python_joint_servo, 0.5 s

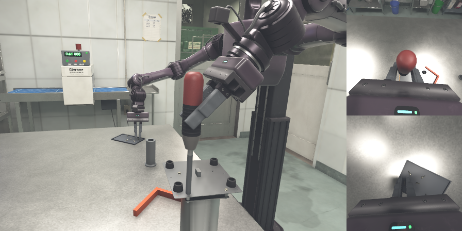R joints 52 34 -63 68 -73 -19 32, 542 -174 30, 4 22 -97, 98 -20 0, 9. L joints 0 95 4 74 -54 17 76, 550 621 342, 68 -7 -73, -11 -99 0, 33. Torso joints 760. Base. Camera 687 989 447, -27 -93 -25, -96 27 3
right.servo_j([0.912, 0.590, -1.098, 1.180, -1.269, -0.327, 0.556])
right.gripper.move(0.009)
left.servo_j([0.002, 1.651, 0.068, 1.297, -0.934, 0.303, 1.327])
left.gripper.move(0.033)
torso.move(0.760)
base.move(0.000, 0.000, 0.000)

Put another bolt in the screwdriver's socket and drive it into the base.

right.servo_j([0.907, 0.583, -1.102, 1.169, -1.259, -0.328, 0.548])
right.gripper.move(0.010)
left.servo_j([-0.008, 1.656, 0.069, 1.298, -0.928, 0.310, 1.331])
left.gripper.move(0.000)
